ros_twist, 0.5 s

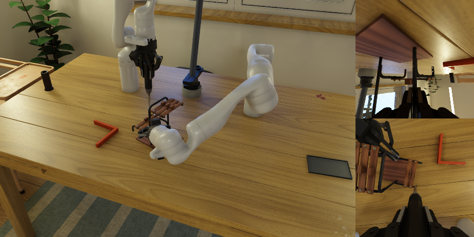R 342 -72 269, 1 0 -100, -11 -99 0, 30. L 473 -6 96, -69 -59 -42, 64 -76 0, 6. Camera 1344 449 814, -77 -30 -57, -36 93 -1

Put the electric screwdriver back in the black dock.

right_twist: {linear: {x: 0.048, y: -0.212, z: 0.015}, angular: {x: 0.01, y: 0.00, z: -0.18}}
right_gripper: {position: 0.020}
left_twist: {linear: {x: 0.000, y: 0.000, z: 0.000}, angular: {x: 0.00, y: 0.00, z: 0.00}}
left_gripper: {position: 0.000}
